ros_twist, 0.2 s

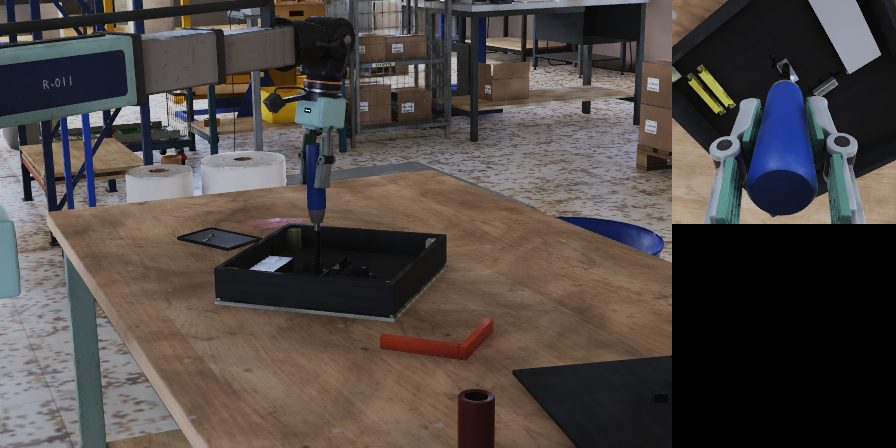R 679 293 201, -14 -4 -99, -25 97 0, 31. Base. Camera 16 -1396 583, 37 90 -25, 92 -39 -2

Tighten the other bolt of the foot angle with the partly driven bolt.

twist: {linear: {x: -0.002, y: 0.001, z: -0.012}, angular: {x: 0.00, y: 0.00, z: 0.00}}
gripper: {position: 0.022}
cmd_vel: {linear: {x: 0.000, y: 0.000}, angular: {z: 0.00}}
